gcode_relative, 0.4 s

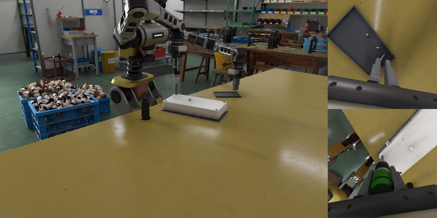R 295 -99 195, 0 0 -100, 87 -50 0, 36. L 512 233 39, 0 1 -100, 31 95 1, 10. Base. Camera 976 -1280 490, -51 78 -36, 84 54 0

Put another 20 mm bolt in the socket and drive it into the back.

T1 G91 G1 X-1.1 Y-1.0 Z-3.9 A0.0 B0.0 C0.0 S26.5
